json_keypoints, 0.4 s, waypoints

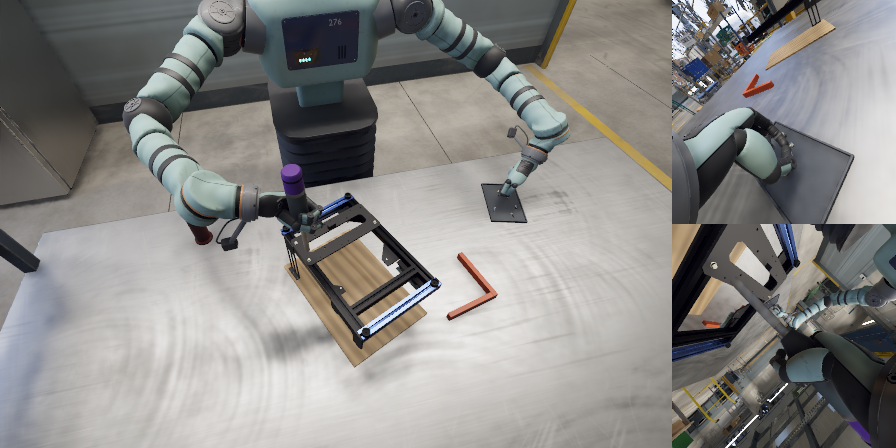R 620 -95 286, 70 69 -17, -71 68 -18, 0, tips 31 54 86, 17 28 62, 5 27 61. L 406 443 27, -11 -18 -98, -75 66 -3, 0, tips 15 -34 90, 16 -45 91, 5 -37 55. Base. Camera 993 -133 744, -63 10 -77, 20 98 -4
{"right": {"points": [535.8, -178.4, 305.6, 626.9, -101.9, 287.5, 612.7, -88.3, 283.9], "thumb": [30.6, 54.4, 85.7], "index": [16.6, 28.4, 61.6], "middle": [4.8, 27.2, 61.1]}, "left": {"points": [419.5, 464.0, 143.9, 398.2, 449.3, 26.3, 413.2, 436.1, 27.0], "thumb": [14.9, -34.1, 89.7], "index": [15.8, -45.3, 90.7], "middle": [5.3, -37.4, 55.5]}, "base": [0.0, 0.0, 0.000]}

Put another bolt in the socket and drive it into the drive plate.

{"right": {"points": [496.4, -188.1, 320.8, 590.0, -113.2, 309.2, 576.5, -98.6, 311.1], "thumb": [28.6, 58.4, 83.7], "index": [19.2, 37.4, 45.6], "middle": [5.0, 39.3, 46.1]}, "left": {"points": [441.6, 399.2, 178.1, 431.6, 357.0, 65.8, 450.8, 351.9, 67.8], "thumb": [14.9, -35.8, 89.1], "index": [15.9, -42.4, 89.1], "middle": [5.3, -37.6, 55.0]}}
